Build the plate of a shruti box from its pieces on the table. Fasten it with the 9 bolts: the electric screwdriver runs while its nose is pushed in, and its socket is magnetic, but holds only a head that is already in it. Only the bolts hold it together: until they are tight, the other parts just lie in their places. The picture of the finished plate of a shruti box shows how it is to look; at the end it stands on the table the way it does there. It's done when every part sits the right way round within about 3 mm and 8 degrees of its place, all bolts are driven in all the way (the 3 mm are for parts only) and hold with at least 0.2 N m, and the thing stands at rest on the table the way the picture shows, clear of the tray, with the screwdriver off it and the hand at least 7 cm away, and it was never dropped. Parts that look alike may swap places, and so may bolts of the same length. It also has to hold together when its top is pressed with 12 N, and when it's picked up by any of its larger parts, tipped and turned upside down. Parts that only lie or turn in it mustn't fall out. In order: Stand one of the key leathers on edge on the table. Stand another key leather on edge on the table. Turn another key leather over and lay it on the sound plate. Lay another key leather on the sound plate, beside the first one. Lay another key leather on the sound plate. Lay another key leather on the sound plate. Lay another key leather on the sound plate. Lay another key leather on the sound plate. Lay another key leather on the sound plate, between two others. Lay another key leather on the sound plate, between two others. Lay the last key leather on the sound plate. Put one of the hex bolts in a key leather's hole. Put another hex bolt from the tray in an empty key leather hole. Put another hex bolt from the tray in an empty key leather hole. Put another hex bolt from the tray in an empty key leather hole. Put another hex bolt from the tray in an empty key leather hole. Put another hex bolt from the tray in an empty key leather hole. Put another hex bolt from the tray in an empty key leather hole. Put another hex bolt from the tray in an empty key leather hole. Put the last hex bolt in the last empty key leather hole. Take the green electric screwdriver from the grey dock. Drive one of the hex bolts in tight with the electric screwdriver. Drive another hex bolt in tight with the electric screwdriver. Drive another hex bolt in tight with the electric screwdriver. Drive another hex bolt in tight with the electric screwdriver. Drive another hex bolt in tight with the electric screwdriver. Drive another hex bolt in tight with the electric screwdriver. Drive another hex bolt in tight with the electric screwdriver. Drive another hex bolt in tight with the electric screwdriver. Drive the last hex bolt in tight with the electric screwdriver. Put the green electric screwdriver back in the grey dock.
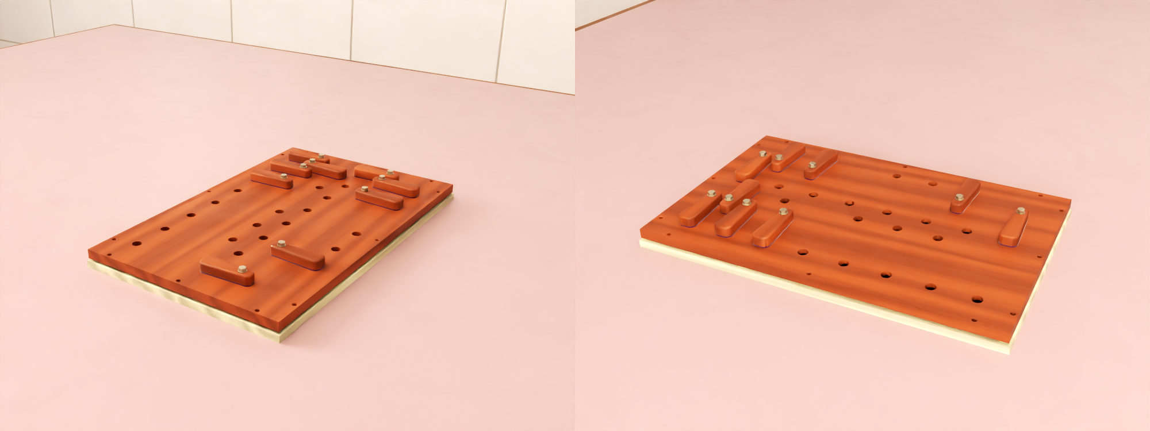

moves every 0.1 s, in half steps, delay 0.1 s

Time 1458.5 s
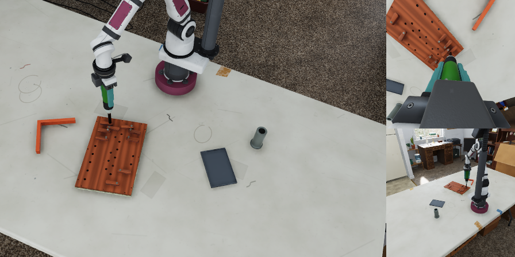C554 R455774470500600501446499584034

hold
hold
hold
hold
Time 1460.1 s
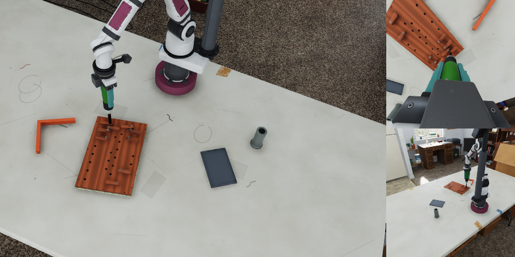C554 R455775470500600501446499584034

hold
hold
hold
hold
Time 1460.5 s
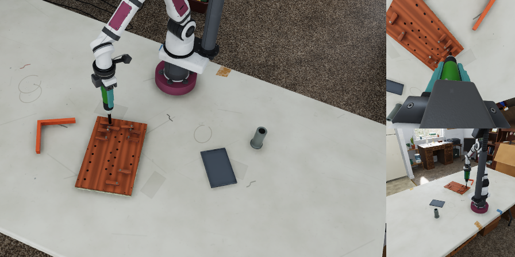C554 R455775470500600501446499584034

hold
R500506500
hold
hold
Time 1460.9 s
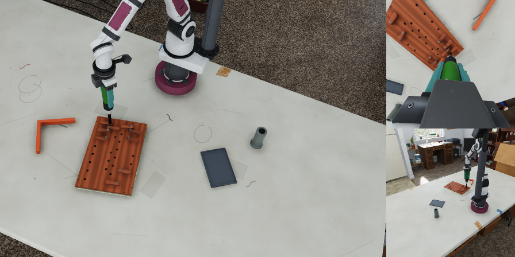C554 R455775470500600501446499584034

hold
hold
hold
hold
